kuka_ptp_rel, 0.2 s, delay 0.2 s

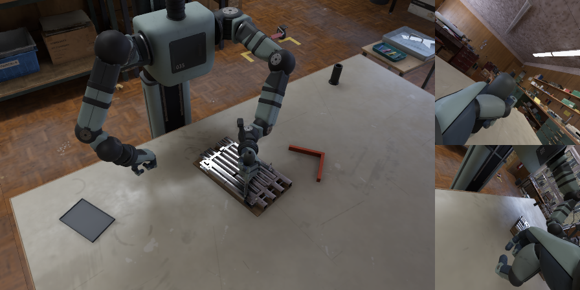R joints 130 14 -39 107 -63 -40 -111, 375 -307 89, 7 2 -100, -26 97 0, 5, tips 15 27 90, 15 52 92, 5 36 62, -8 34 55. L joints 90 6 39 80 -53 40 4, 604 -114 186, 25 -96 9, -96 -26 -8, 0, tips 30 -55 85, 16 -28 62, 5 -27 61, -8 -24 56. Torso joints 660. Base. Camera 1101 -506 939, -59 38 -71, 54 84 1

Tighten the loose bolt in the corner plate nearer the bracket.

R: GRIP(4.7)
L: PTP_REL {A1 0.25, A2 0.31, A3 0.03, A4 -0.09, A5 0.32, A6 -0.36, A7 0.43}
